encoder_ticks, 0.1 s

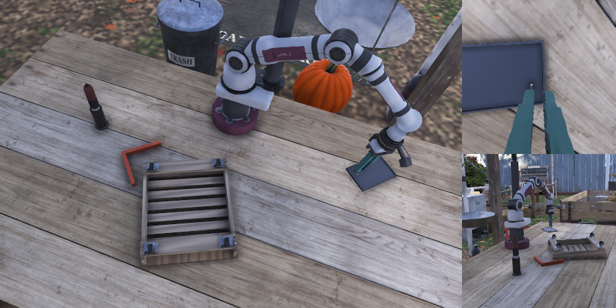R joints -83 55 71 -26 73 -152, 82 466 54, 7 -15 -99, 60 -78 16, 10. Camera 806 200 986, -54 -13 -83, -33 94 7
1108,2678,2857,1749,2877,320,10

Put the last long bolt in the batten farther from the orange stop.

1100,2674,2866,1754,2835,318,10
